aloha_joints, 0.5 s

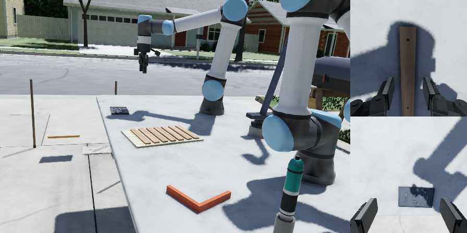R joints -29 -9 116 106 90 -29, 479 -499 231, -1 0 -100, 0 100 0, 85. L joints -94 -2 140 137 90 -76, 171 766 49, 1 -4 -100, -31 95 -4, 43. Camera 846 1184 443, -31 -91 -26, -95 31 7
[-1.644, -0.027, 2.450, 2.386, 1.565, -1.332, 0.50, -0.509, -0.164, 2.022, 1.856, 1.567, -0.505, 1.00]

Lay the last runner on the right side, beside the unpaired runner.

[-1.638, 0.018, 2.497, 2.512, 1.569, -1.329, 0.50, -0.509, -0.163, 2.021, 1.856, 1.566, -0.506, 1.00]
